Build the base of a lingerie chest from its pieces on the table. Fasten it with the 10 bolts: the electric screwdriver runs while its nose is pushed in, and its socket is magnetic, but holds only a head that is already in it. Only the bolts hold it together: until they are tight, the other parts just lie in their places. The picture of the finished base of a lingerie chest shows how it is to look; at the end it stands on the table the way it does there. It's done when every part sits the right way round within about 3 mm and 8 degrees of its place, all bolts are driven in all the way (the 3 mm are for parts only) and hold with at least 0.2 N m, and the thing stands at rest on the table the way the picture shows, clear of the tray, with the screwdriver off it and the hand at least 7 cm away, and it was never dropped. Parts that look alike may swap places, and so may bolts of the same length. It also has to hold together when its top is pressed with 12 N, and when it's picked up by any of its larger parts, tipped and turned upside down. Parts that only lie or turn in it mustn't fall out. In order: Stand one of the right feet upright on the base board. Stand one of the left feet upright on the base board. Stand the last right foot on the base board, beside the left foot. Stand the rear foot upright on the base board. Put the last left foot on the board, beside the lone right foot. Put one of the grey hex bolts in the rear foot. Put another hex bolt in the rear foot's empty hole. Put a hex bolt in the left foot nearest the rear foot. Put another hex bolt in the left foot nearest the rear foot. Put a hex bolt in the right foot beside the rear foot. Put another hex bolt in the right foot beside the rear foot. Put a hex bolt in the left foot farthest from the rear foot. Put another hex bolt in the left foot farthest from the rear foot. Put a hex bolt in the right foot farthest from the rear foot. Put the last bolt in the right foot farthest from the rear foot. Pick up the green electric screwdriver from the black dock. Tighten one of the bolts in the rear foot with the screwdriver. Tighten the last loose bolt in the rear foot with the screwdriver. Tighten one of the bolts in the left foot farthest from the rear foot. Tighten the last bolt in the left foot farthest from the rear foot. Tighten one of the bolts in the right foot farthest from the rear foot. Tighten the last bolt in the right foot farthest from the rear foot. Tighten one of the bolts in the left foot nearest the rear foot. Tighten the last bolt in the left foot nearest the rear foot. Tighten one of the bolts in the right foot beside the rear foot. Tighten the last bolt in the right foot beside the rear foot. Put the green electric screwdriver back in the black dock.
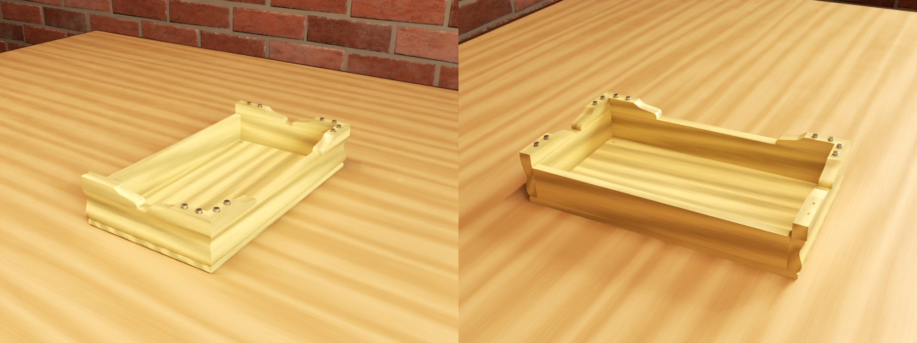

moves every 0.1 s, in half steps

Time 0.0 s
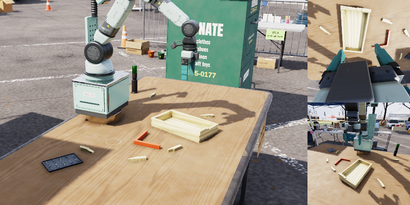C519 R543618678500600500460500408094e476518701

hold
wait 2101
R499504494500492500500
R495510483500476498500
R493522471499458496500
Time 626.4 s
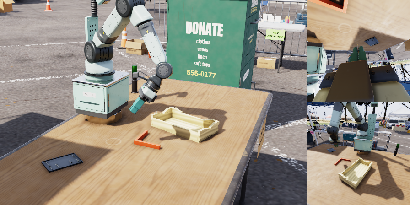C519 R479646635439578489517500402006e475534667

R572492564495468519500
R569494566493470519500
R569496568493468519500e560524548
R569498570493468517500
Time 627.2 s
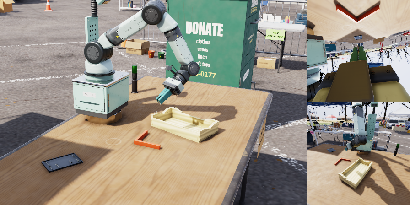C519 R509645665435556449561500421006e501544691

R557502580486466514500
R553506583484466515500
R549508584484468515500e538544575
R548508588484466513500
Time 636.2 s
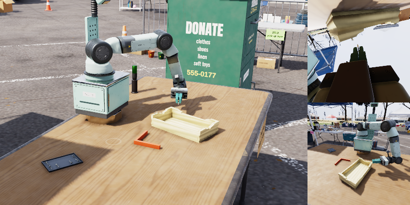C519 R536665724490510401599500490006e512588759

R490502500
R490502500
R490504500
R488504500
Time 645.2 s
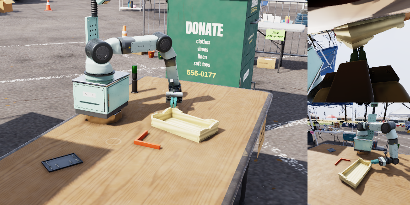C519 R530672724490510401600500490007e511591760

R500500500500500500500
hold
hold
hold
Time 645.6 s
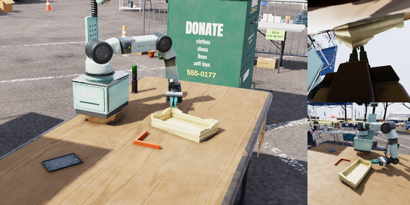C519 R530672724491510401600500490010e511591760

hold
R499498504
R500492510
R500484514
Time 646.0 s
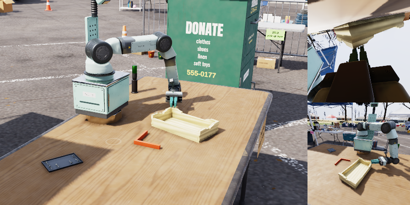C519 R529671725490510401600500490010e511590761

R502478512
R499476492504506499500
R497474464508516499500
R494478434514526498500
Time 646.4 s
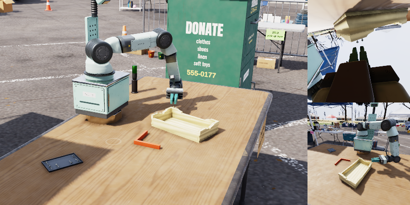C519 R529666723485513402599500485010e512584758

R489486415520532497518
R481492404523536494500
R479496400523538492500
R475500403521538491500
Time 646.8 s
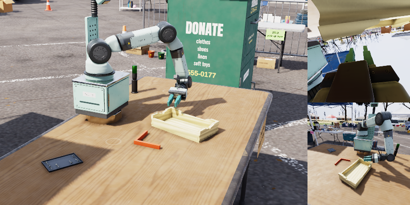C519 R526664703462529412592500460028e517573739

R471502405519536489500
R470502408518536487500
R466502408518536487500
R462504409516534487500
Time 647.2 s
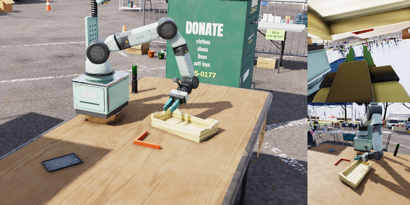C519 R518664683443545431577500437028e517565717

R460506413516534485500
R456506412516534485500
R456504410514534484500
R453502414512532484500
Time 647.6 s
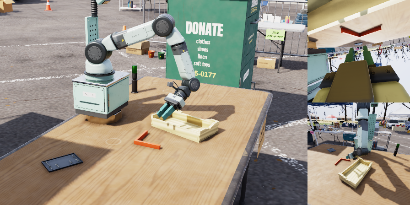C519 R510666666435556449562500421028e512558697

R451500418511532482500
R448502423509532482500
R442504424509532482500
R440506428507532481500
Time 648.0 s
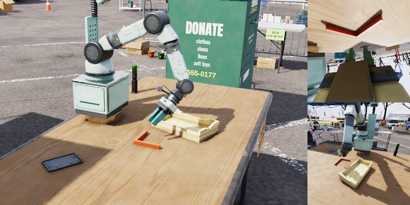C519 R497666646434570473538500407028e502553679

R436506427505532481500
R434506427505532481500e436486423
R430508428505532481500
R433510433503530481500
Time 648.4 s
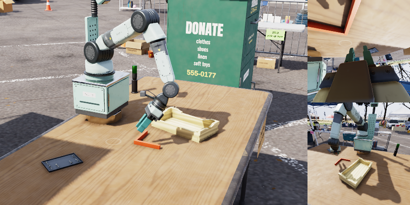C519 R483668631440580492514500401028e488550663

R431510434501530480500
R425510435499532480500
R426508438499530482500
R422508439499530480500
